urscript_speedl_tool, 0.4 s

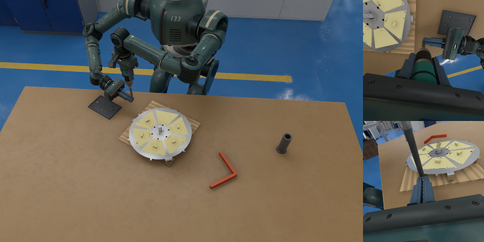R -250 1094 969, 85 24 -48, -49 0 -87, 2. L -240 930 962, -1 100 0, -78 0 63, 36. Base. Camera 1173, 0 80 61, 100 0 0

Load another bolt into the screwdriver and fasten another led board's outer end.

speedl(in_tool([-0.004, -0.001, 0.001, 0.00, 0.00, 0.00]), a=5) # right
rq_move(242) # right
speedl(in_tool([0.000, 0.000, 0.000, 0.00, 0.00, 0.00]), a=5) # left
rq_move(203) # left
set_base([0.000, 0.000, 0.000])
